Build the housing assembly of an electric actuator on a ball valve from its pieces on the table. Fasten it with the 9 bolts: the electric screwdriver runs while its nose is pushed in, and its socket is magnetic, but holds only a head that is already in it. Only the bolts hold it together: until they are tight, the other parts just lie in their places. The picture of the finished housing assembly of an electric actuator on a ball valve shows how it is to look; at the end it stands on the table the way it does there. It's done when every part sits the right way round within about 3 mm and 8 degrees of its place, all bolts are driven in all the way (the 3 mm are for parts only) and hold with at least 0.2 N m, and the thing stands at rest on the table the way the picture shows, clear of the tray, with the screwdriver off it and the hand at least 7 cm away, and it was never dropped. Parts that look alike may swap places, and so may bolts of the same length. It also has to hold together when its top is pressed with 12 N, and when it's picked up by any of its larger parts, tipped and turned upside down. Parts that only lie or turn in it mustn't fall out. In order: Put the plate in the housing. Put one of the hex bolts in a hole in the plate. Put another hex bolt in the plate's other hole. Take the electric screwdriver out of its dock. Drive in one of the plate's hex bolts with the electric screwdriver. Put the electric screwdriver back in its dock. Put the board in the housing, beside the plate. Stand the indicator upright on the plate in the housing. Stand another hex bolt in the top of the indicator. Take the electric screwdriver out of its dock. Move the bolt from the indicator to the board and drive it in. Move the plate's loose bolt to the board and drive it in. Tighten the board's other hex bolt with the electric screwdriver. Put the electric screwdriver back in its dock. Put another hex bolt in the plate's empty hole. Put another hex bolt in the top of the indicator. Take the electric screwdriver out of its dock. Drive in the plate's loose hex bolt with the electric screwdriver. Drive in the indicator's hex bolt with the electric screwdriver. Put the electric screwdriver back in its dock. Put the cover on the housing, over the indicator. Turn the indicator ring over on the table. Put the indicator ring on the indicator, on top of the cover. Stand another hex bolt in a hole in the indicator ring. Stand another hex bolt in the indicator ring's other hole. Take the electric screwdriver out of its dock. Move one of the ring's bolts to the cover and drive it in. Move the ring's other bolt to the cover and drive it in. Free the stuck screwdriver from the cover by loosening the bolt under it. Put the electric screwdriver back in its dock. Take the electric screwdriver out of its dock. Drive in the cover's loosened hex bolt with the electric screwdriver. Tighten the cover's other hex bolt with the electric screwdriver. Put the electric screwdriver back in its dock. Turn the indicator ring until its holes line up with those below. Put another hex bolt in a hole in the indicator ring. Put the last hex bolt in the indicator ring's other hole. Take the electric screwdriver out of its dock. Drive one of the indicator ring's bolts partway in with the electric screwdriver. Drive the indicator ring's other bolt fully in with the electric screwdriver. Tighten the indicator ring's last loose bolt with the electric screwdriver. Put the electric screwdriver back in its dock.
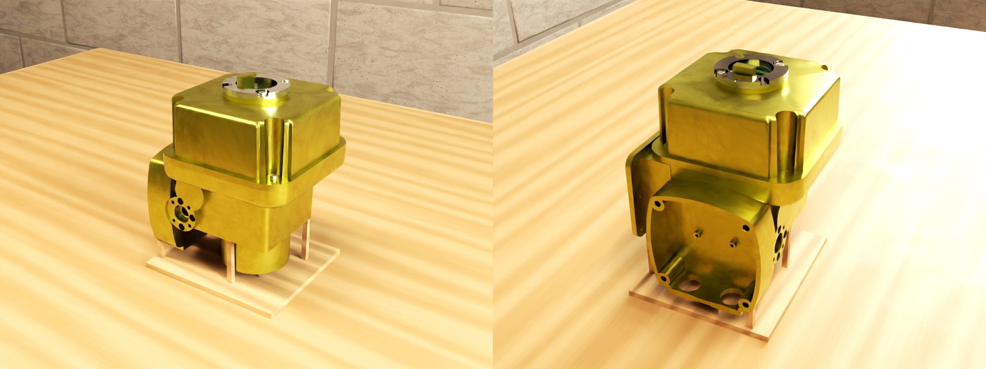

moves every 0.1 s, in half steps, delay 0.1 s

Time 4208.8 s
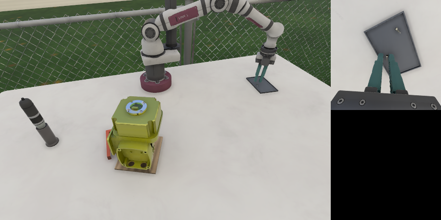C541 R617635456500600500593500462012

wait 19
R500502500
R500506500
R502512499500498500500
R502516499
R502518499500498500500
R502516499500498500500
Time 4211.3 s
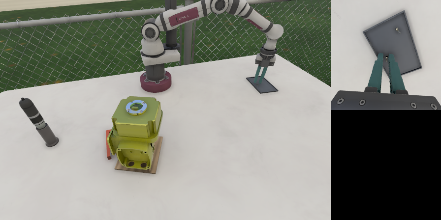C541 R618637456500600500593500463012

R502514499
R500508500
R500504500
hold
R500502500500500500488
hold
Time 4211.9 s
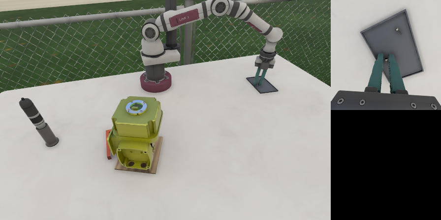C541 R618640456500600500593500464012

hold
hold
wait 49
R500498500
R500492500
R498480492498498501500
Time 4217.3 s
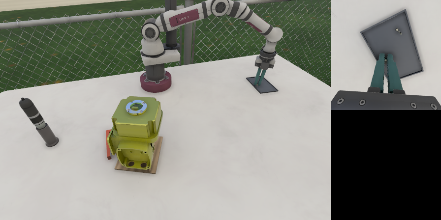C541 R618639456500600500593500464006

R493468483497494504500
R482458467493486508500
R471450450487478514500
R457448437484470520500
R443448428481464524500
